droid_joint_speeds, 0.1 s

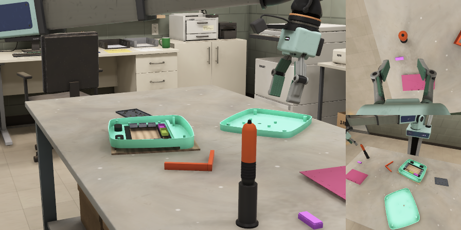R joints 42 96 226 226 -10 -107 -35, 667 -601 273, -25 3 -97, 15 99 -1, 68. Torso joints 675. Base. Camera 60 -1424 473, 39 89 -23, 91 -40 -1

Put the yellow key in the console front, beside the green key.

[-0.06, -0.16, 0.081, 0.082, -0.23, -0.12, -0.17, 0.25, 0.000, 0.000, 0.000, 0.00]
